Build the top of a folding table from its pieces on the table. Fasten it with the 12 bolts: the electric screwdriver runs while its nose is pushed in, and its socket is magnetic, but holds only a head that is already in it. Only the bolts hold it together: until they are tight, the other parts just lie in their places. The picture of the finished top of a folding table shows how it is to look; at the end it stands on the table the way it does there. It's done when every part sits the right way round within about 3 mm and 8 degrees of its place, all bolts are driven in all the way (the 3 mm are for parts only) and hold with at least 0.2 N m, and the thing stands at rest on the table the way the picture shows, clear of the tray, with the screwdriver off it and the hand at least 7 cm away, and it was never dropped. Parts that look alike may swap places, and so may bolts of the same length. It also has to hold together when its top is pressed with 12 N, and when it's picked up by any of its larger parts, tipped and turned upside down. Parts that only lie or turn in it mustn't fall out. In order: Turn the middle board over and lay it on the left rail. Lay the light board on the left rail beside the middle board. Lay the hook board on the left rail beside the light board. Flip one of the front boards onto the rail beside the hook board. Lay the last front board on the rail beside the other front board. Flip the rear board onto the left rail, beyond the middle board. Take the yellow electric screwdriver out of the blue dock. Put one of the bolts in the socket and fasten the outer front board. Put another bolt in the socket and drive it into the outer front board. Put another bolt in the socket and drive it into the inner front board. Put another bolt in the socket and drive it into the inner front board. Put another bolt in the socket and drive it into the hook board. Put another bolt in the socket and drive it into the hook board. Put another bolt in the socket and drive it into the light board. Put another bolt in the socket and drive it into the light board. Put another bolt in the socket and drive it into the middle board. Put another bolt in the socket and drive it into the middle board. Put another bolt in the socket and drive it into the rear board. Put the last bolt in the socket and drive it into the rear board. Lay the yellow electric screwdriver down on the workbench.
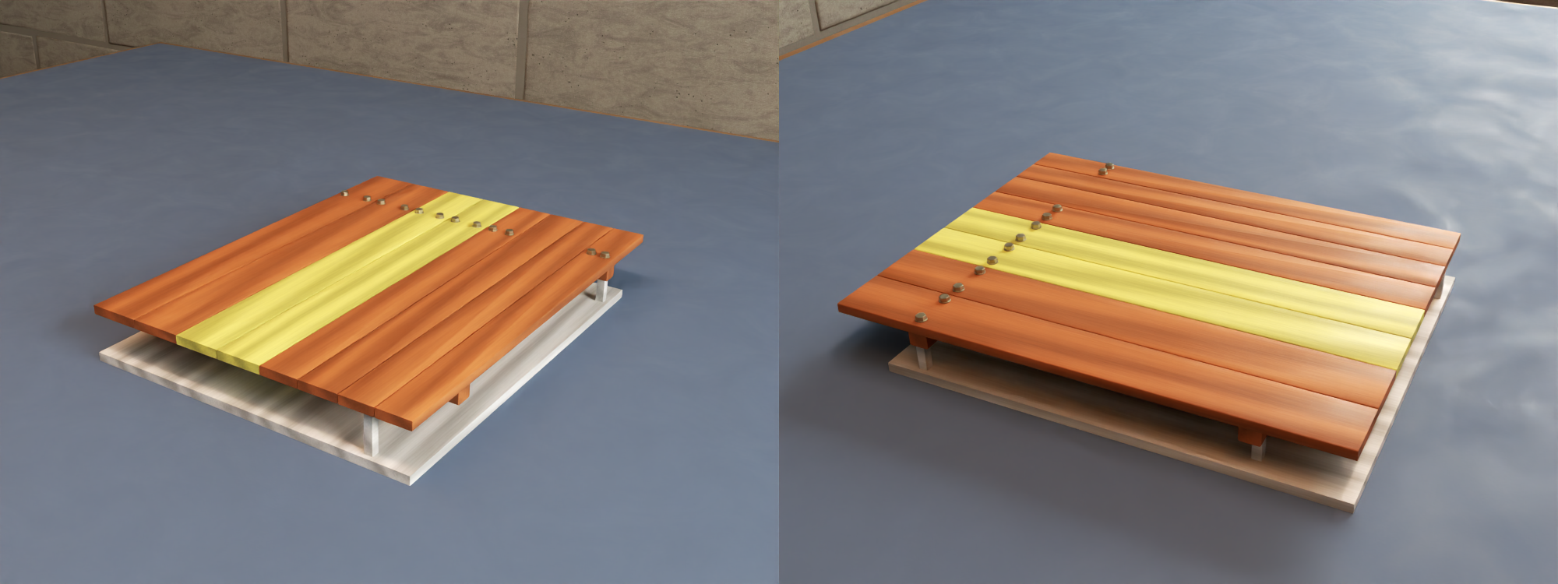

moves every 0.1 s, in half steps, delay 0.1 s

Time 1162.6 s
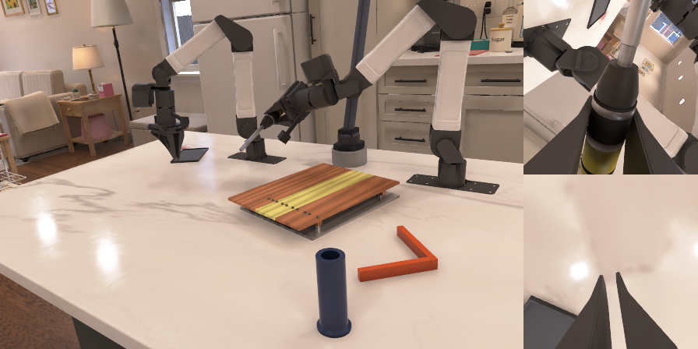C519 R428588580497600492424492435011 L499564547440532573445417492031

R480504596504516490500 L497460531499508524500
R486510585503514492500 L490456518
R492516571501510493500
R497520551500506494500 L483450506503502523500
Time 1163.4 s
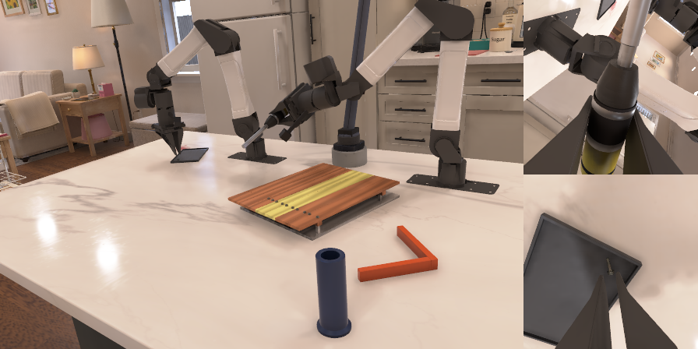C519 R424593604503600494416499446011 L502565552443533575447415497031

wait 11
R503506503
R501510501
R501512501
R501516504500500500500
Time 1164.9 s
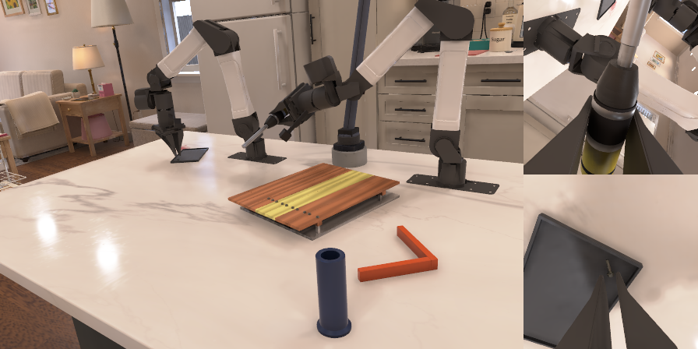C519 R424594603503600493416499445011 L502565552443533575447416497031

R501516504
R501516501
R501512501
R501508501
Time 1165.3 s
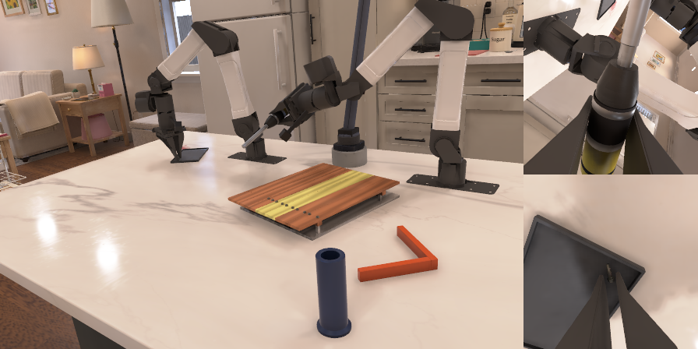C519 R424596604502600493416498446011 L502565551443533575447416497031

hold
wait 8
R500510500
R499514501
hold
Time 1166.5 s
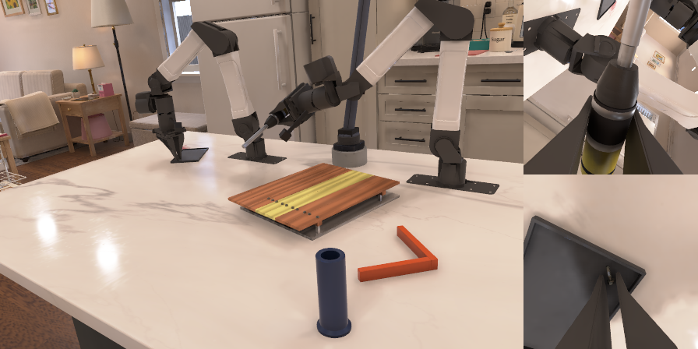C519 R424597604502600493416498445011 L502565551443533575447416497031

R500508500
R500508500500500500497
R500508503500500500508
R500508500500500500497
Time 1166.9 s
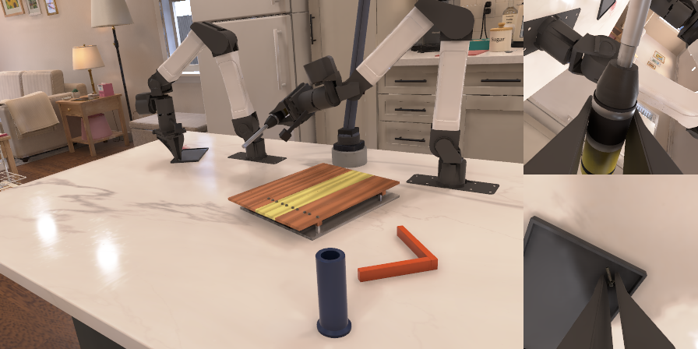C519 R424597604503600493416499446007 L502565552443533575447416497031

R500508500501500499497
hold
hold
hold
R499508501500500500508
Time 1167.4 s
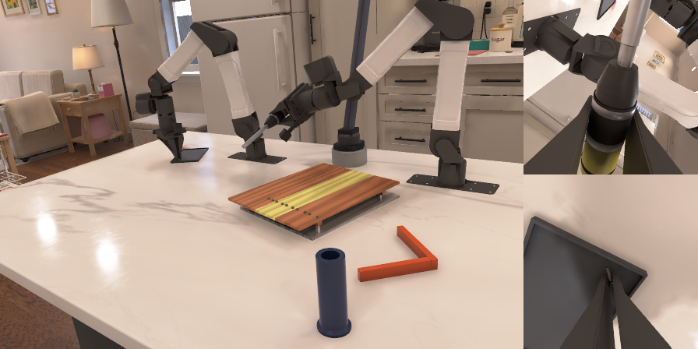C519 R424597604503600494416499445006 L502565552443533575447416497031

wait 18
R499506501
R499502501
R500494500
R500486500
R499480504501506501500
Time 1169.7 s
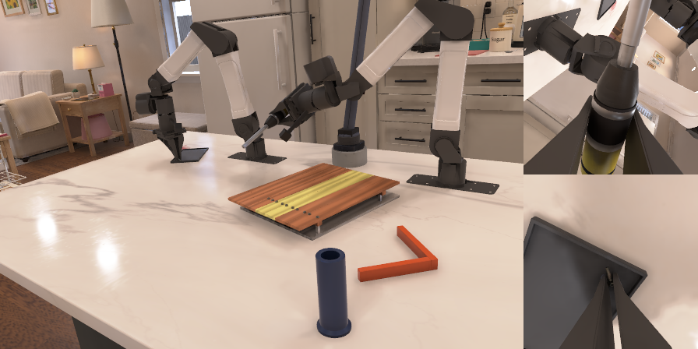C519 R424597604503600493416499445006 L502566552443533575447416497031

R497478506501514501500
R499480507501524501500
R500486511503534500500
R501496513501536499500
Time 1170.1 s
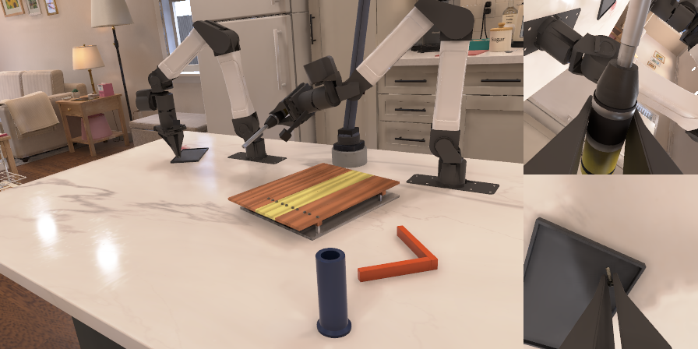C519 R424594604503600493412500453006 L502566551443533575447416497031

R504506510501534499500
R507514507500526497500
R504516504501516499500
R501516504501508499500
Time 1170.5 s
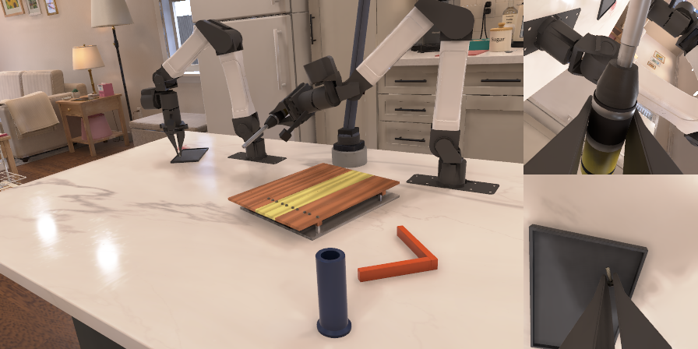C519 R425595606502600493404501474006 L502566552443533575447416497031

R503516503
R503514503
hold
R501506501501502499500
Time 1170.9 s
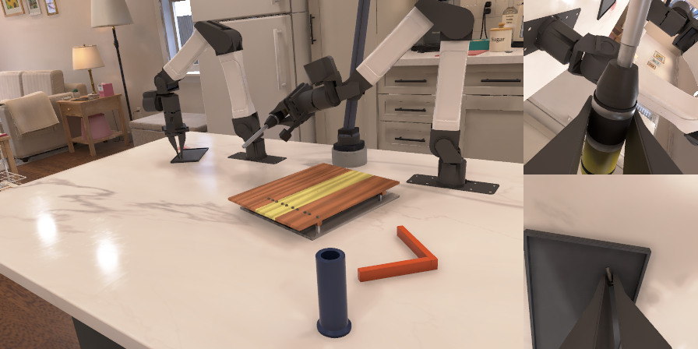C519 R425597607502600494403501477006 L502566551443533575447416497031

hold
hold
hold
R501506501500502500514
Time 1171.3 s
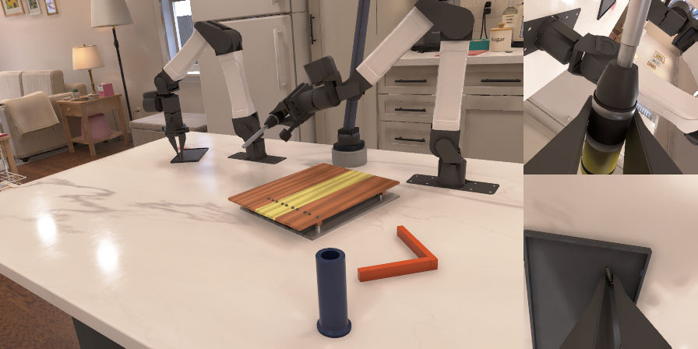C519 R425597607503600494403501477006 L502566552443533575447416497031

R501506501500502500505
R501506501500500500497
hold
hold
